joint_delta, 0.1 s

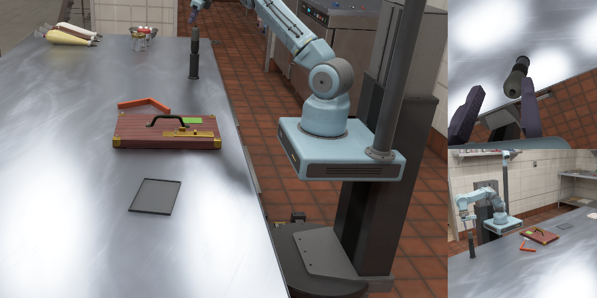R joints 45 53 -39 46 20 93 93, 463 -582 245, 33 -9 -94, -27 -96 0, 48. Torso joints 431. Base. Camera 579 1364 586, -13 -89 -43, -99 11 7

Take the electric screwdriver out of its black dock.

R493492504558521453486500 B500500500
